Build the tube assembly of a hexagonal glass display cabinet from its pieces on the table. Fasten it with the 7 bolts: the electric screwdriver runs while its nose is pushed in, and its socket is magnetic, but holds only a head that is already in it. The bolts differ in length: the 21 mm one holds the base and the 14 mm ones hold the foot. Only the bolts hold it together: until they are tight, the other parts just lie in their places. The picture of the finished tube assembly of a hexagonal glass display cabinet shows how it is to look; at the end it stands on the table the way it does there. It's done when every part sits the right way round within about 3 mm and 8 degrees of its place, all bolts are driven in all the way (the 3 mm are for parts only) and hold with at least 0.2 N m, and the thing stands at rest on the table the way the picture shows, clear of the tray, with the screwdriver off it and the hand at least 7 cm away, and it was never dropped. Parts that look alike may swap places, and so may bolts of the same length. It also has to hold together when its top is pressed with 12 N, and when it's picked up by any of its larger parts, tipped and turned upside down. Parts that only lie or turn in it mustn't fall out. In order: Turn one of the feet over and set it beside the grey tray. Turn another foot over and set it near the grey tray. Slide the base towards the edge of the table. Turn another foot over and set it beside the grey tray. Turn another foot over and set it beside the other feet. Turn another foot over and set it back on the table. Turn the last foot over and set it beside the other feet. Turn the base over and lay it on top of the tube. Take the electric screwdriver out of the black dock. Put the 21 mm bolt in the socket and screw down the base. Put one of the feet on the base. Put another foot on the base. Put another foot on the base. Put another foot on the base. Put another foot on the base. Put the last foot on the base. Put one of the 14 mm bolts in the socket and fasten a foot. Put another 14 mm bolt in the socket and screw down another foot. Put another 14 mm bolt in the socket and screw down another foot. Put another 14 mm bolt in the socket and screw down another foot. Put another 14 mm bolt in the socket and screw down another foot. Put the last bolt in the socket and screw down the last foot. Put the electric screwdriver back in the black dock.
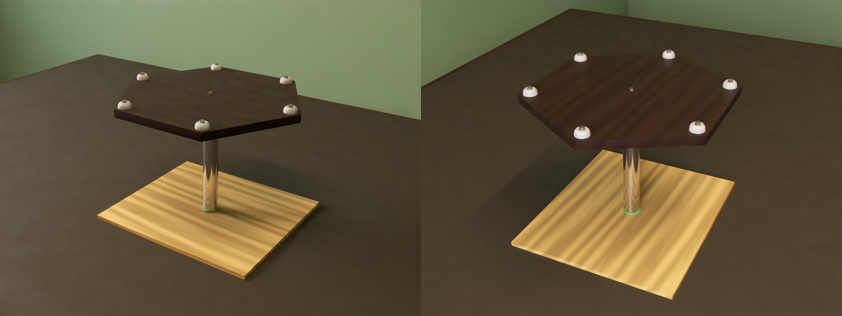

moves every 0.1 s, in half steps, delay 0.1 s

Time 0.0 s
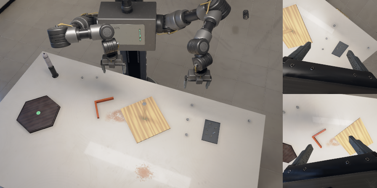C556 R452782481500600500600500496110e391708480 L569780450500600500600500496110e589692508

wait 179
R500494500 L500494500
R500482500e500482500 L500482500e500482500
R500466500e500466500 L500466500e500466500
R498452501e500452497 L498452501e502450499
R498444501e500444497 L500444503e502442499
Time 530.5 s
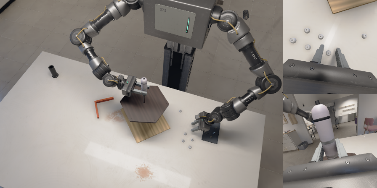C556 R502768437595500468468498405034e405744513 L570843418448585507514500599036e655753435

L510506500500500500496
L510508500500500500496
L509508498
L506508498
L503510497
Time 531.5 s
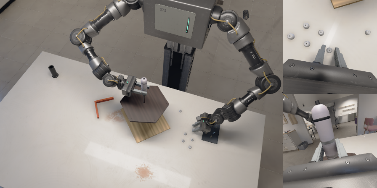C556 R502768437595500468468498405034e405744514 L572847418448585507514501599028e655754436

L500508500
L500508500
L500506500
L500500500
hold
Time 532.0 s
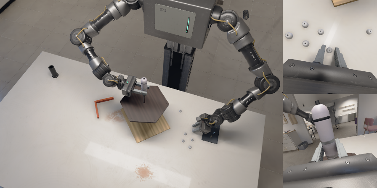C556 R502768437595500468468498405034e406744513 L572849418448585507514500599028e654754436

hold
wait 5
L502500499500500500496
hold
hold
L500500500500500500496
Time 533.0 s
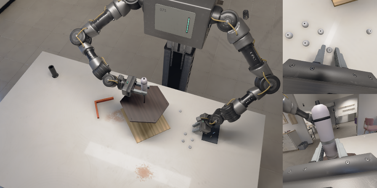C556 R502768437595500468468498405034e405744513 L572849418448585507514501599024e655754436

hold
L500500500500500500496
hold
L500500500500500500496
hold
L499500498500500500496
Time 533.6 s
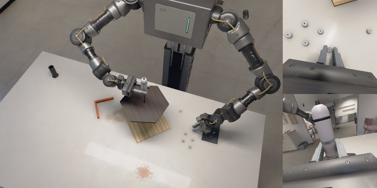C556 R502768437595500468468498405034e405744513 L572849418448585507514501599017e655754436

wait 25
L500498500
R500506500 L500492500
R500504500 L498480501
R501502502502498499500 L497466500
R501500502 L493452501
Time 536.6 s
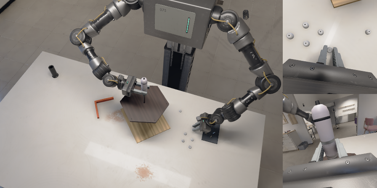C556 R502768437595500468468498405034e405744513 L572847418448585507514501599017e655753436

R501498502502496499500 L485434504
R503496500502494499500 L472420507
R503494500502494499500 L459416510
R501488502500494500500 L449416510
R501476502 L439414511
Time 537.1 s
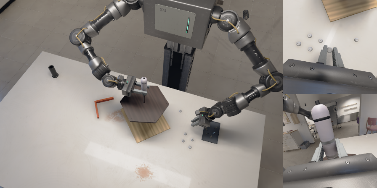C556 R502767437596500472472498404034e405743512 L567830419448585507514501599017e658747433

R497462503 L433412513
R484454505500504500500 L430412515
R468448508500510500500 L427414518
R446442513500514500500 L427420515
R427440518499518498500 L429426514
